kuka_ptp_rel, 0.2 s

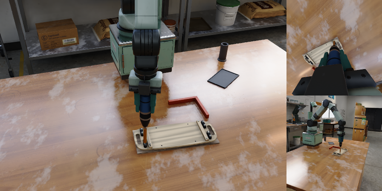R joints 8 38 -6 101 6 40 7, 490 -138 962, 2 -1 -100, -41 -91 0, 36. Camera 1178 -361 1541, -77 24 -59, 30 95 0

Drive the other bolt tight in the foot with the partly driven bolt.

PTP_REL {A1 0.72, A2 0.11, A3 0.83, A4 -0.35, A5 -0.67, A6 0.18, A7 -2.72}
GRIP(26.8)
